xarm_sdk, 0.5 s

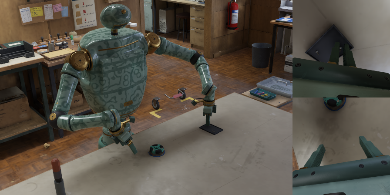R 431 -199 864, 0 42 -91, 100 1 0, 90. L 416 368 783, 0 -1 -100, -62 78 0, 11. Base. Camera 1682 -1003 1797, -73 54 -41, 61 79 -4
right.set_servo_cartesian([431.2, -198.7, 864.4, -179.9, -25.0, 90.4])
right.set_gripper_position(693)
left.set_servo_cartesian([415.6, 368.4, 782.8, -179.9, -0.4, -141.6])
left.set_gripper_position(87)
base.move(0.0, 0.0, 0.0)

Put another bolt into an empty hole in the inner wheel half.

left.set_servo_cartesian([415.9, 368.7, 776.9, -179.8, -0.4, -141.6])
base.move(-0.1, -0.1, 0.0)
